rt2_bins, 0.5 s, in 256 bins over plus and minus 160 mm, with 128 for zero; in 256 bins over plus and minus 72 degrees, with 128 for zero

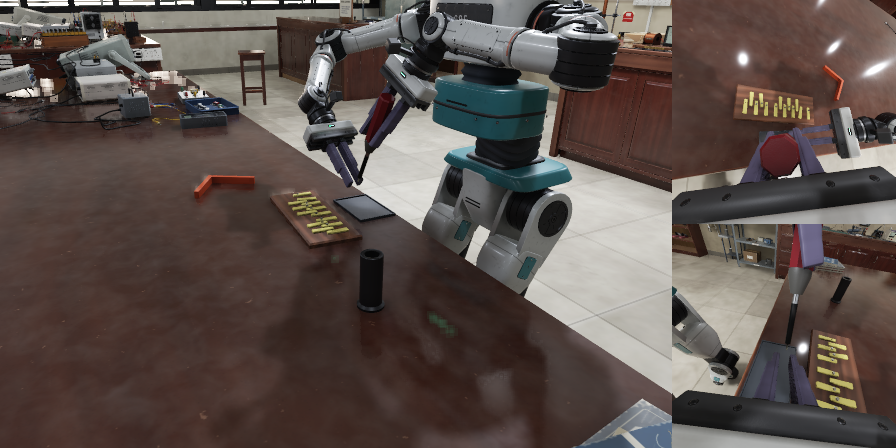R 409 -27 73, -7 78 -62, 100 8 0, 18. L 413 61 204, 37 -39 -84, 8 -89 45, 33. Base. Camera 973 1037 489, -40 -82 -40, -90 44 0

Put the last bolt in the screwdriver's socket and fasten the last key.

0 171 173 123 131 128 127 246 193 154 123 158 130 129 255 128 128 128
